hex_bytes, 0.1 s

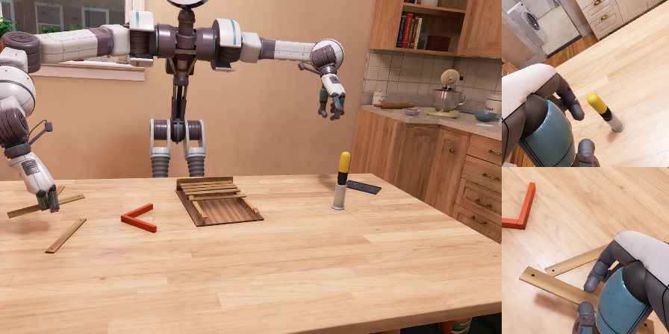R -550 483 1067, -2 91 40, 65 32 -69, 7, tips 24 38 134, 27 74 136, 8 56 78. L 315 234 1485, 0 100 0, -41 0 91, 18, tips 24 -31 134, 25 -85 136, 8 -55 93. Base. Camera 539, 2 29 96, 100 -8 0

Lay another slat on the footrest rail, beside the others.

92483C81384D7E8812FFF800800800800800800800800800800800800800800800D83800800800800800800800800800800800800
